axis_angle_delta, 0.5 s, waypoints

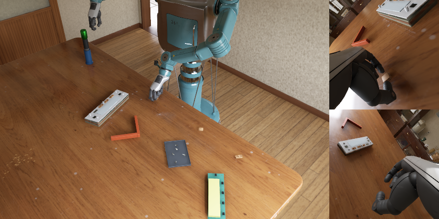R 431 -370 262, 0 0 -100, 97 26 0, 15, tips 17 26 107, 17 68 108, 6 43 74. L 502 61 -1, 0 0 -100, -100 0 0, 14, tips 18 -27 106, 18 -67 108, 7 -44 75. Base. Camera 1599 821 1044, -64 -42 -64, -54 84 -1

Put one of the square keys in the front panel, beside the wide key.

right position: 0.0 0.0 0.0; gripper: 1.5; thumb: 0.0 0.0 0.0; index: 0.0 0.1 0.0; middle: 0.0 0.0 0.0
left position: 0.0 0.0 -0.6; rotation: -0.28 -0.88 -0.37 0.1; gripper: 1.3; thumb: 0.0 0.0 0.0; index: -0.1 -0.1 0.1; middle: 0.0 0.0 0.0
